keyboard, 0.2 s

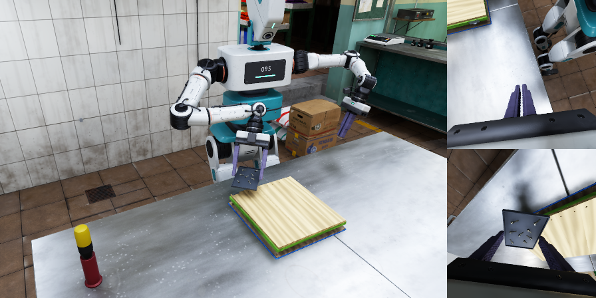R 105 694 1082, -14 82 -55, 97 0 -25, 96. L 568 666 1405, -31 94 -13, -38 0 92, 6. Base. Camera 1555, 1 47 88, 100 -2 0

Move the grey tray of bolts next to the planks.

R> d34 f1 w15 q6 x10 L> z2
